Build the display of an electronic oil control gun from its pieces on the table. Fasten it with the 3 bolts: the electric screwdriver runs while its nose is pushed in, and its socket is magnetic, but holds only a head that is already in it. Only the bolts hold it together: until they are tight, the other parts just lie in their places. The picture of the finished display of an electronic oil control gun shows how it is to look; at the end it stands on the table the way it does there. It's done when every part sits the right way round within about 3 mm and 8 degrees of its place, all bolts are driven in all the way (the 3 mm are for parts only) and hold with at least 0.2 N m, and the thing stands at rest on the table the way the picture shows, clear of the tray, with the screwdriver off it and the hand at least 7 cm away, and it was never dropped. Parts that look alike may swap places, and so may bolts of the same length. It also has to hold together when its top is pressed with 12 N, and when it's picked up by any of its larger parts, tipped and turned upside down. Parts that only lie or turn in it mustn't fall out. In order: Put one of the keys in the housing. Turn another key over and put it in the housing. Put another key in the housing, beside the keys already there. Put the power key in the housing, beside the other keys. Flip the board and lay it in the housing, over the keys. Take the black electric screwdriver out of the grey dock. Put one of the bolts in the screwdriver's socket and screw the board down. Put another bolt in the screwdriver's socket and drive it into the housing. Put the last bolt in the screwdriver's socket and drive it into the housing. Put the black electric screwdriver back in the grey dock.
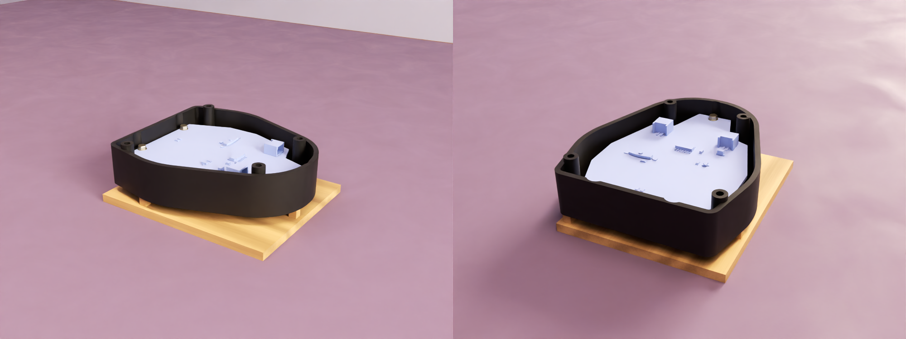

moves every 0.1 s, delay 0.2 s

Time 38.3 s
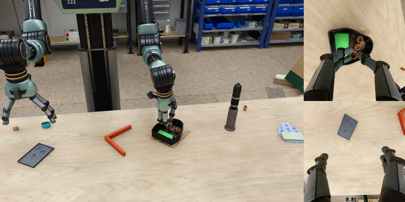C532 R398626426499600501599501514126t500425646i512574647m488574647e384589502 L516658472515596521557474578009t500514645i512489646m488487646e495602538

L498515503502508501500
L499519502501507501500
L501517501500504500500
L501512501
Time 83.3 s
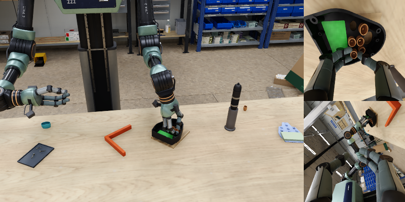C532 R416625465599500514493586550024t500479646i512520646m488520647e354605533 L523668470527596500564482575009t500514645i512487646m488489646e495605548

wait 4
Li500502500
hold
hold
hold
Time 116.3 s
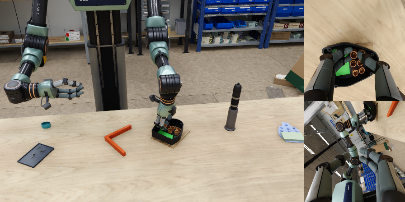C532 R426625479599500514493586550024t500479646i512520646m488520647e364605548 L512668478497597525565483574009t500514645i512488646m488487646e503595540

hold
Lt500502500m500498500
Lm500498500
L500499502i500499500
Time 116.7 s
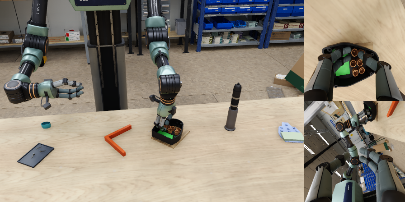C532 R426625479599500514493586550024t500479646i512520646m488520647e364605548 L512668478497597525565483574016t500517646i512484646m488484646e503595540

L500500504
L500500506
L499500507
L499498505t500501500
L500494501
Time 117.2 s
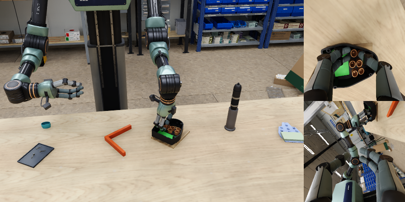C532 R426625479599500514493586550024t500479646i512520646m488520647e364605548 L512668479497597525565483574019t500518645i512483646m488483646e503596541

L500493498
L500495498
hold
hold
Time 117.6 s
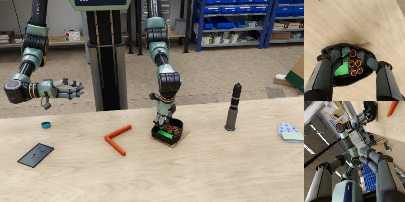C532 R426625479599500514493586550024t500479646i512520646m488520647e364605548 L512666479497597525565483574019t500519645i512482646m488482646e503596542

hold
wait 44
R497501501496498502500 L501498502
R493503501491496504500 L501497502
R489505502484494507500 L500496501
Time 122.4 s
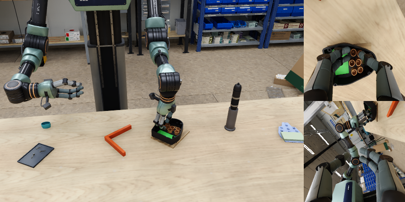C532 R426625479599500514493587550024t500479646i512520646m488520647e364605548 L512666479497597525565483574019t500519645i512482646m488482646e503596542

R487508503479492509500t500502500i500498500m500498500 L500496501
R484509503475490510500t500504499m500498499 L500496501
R482510501474490510500t500506498i500496499m500495499 L500496501
R481510501474488511500t500500499i500499500m500499500 L500495501
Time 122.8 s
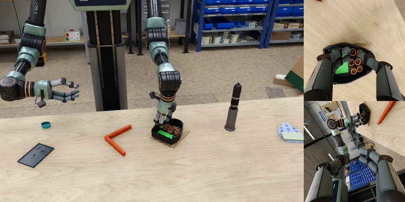C532 R421628480596516522479595525022t500480646i512519646m488519647e361604545 L512665479497597525565483574019t500519645i512482646m488482646e503596542

R482509502475487511500t500498500 L500495502
R482510503475486511500t500497501 L500495502
R483512504476485510500 L500495501
R483513503477484510500 L500495500
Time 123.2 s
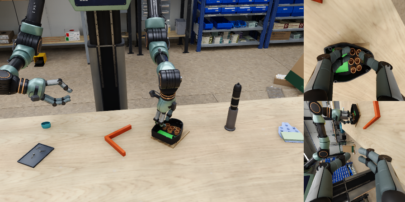C532 R412633480587540527463592483019t500482645i512518646m488517646e358602543 L512663479497597525565483574019t500519645i512482646m488482646e503596543

R483513503478483511500 L500495500
R483513503479482511500 L500494501
R483514503479481511500 L500494502
R482512503481480511500 L500494502
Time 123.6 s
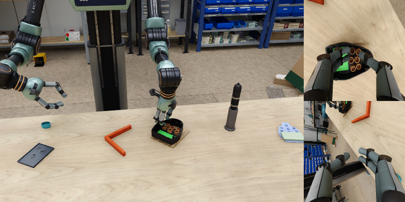C532 R404640481572562530460573445020t500481645i512518646m488517646e357602543 L512662479497597525565483574019t500519645i512482646m488482646e503596543

R482510503482479511500 L500494501
R483511503483478511500 L500494501
R484512504485478511500 L500495500
R484513504486477512500 L500495500
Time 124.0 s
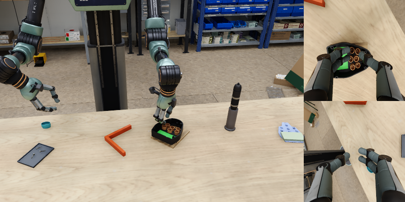C532 R396646482552581528471547417020t500481645i512518646m488517646e358603544 L512659479497597525565483574019t500519645i512482646m488482646e503597543

R483514504487476512500 L500495501
R482514503489476513500 L500496501
R482514503490476514500 L500497501
R483514503492476513500 L500496501
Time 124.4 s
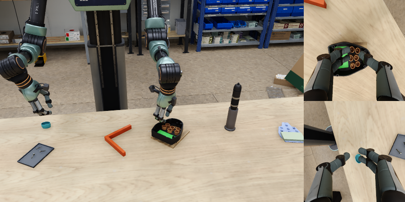C532 R388653483527593524497526403020t500481645i512518646m488517646e361605547 L512657479497597525565483574019t500519645i512482646m488482646e503597543

R482513505493477513500 L500496501
R485510504494482511500 L500497501
R490507503496488507500
R494503501498493504500 L501498501
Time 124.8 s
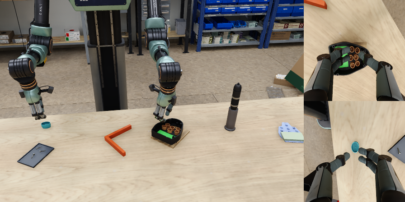C532 R379659484502598518526517405020t500481645i512518646m488517646e367607552 L512657479497597525565483574019t500519645i512482646m488482646e502597543

R498501501499497502500
hold
hold
hold
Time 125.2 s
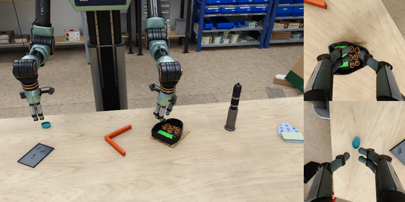C532 R377661484495599515534516407020t500481645i512518646m488517646e369608554 L512656479497597525565483574019t500519645i512482646m488482646e503597543

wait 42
Rt500501500i500499500m500499500
R503502500500503500500t500504500i500496500m500496500
R508507498500507500500t500504500
R510510498500509500500t500501500i500500501m500499500
R508511498500509500500t500503499i500497499m500497499
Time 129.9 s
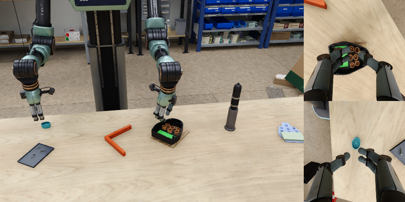C532 R378661484495599515532516407018t500482645i512517646m488516646e370608554 L512656479497597525565483574019t500519645i512482646m488482646e503597543

R506510499500506500500t500505499i500496499m500496499
R503509501
R500509501t500504499i500497499
R499509502t500498501i500501501m500502501
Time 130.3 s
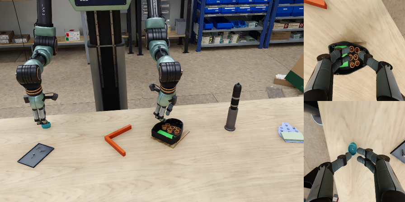C532 R381666483497599516521517404010t500486645i512513646m488513646e373608553 L512656478497597525565483574019t500519645i512482646m488482646e503597543

R500509501
R501510502m500502501
R501507501
R500502501
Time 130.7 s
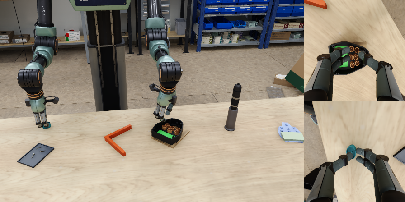C532 R381670484497599516521516404008t500487645i512512646m488512646e373608553 L512656479497597525565483574019t500519645i512482646m488482646e503597543

hold
hold
hold
hold
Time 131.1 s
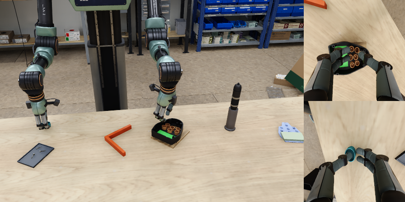C532 R382672484497599516521516404010t500486645i512513647m488513647e374608553 L512656479497597525565483574019t500519645i512482646m488482646e503597543

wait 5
Rt500502500i500497500m500498500
Rt500504500i500495500m500495500
Rt500504500i500495500
Rt500504500i500495500m500495500
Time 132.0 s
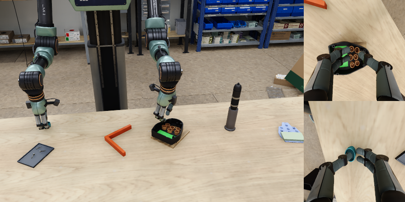C532 R381672484497599516521516403009t500486645i512512647m488513647e374608553 L512656479497597525565483574019t500519645i512482646m488482646e503597543

Rt500505500i500497500m500495500
Rt500505500i500500499
Rt500502499i500497499m500498499
Rt500506496i500493497m500494497
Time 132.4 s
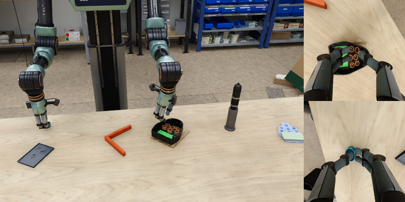C532 R381672484497599516521516403000t500490646i512508647m488508647e374608553 L512656479497597525565483574019t500519645i512482646m488482646e503597543

Rt500511494i500489496m500491495
Rt500513493i500489495m500490495
Ri500491496m500491496
Rm500492497
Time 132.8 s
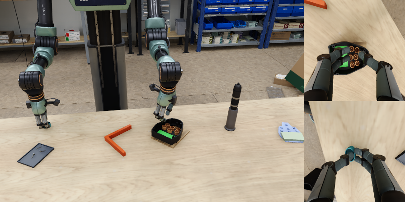C532 R381672484497599516521516404000t500490645i512507646m488506646e374608553 L512656479497597525565483574019t500519645i512482646m488482646e503597543

Rm500493497
hold
hold
hold
